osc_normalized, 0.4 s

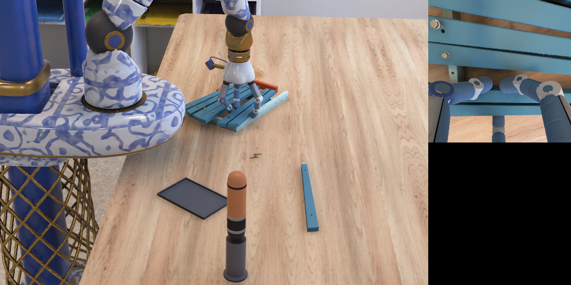R 359 206 33, 0 0 -100, 83 55 0, 35, tips 0 -19 143, 11 2 140, -41 21 147. Base. Camera 415 -1570 903, -6 87 -48, 100 7 0

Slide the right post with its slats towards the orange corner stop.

[-0.006, 0.040, 0.000, 0.000, 0.000, 0.000, 0.71, 0.000, 0.000, 0.000, 0.000, 0.000, 0.000, 0.000, 0.000, 0.000, 0.000, 0.000, 0.000]
